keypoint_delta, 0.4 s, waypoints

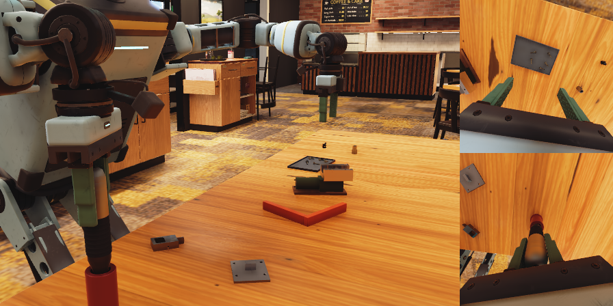R -168 201 529, 1 100 -2, -10 -2 -99, 32. L 293 216 1348, 0 100 0, 48 0 88, 90. Base. Camera 369, 0 24 97, 100 1 0

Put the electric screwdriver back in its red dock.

R497500494494499472500500536 L499500501 B500500500
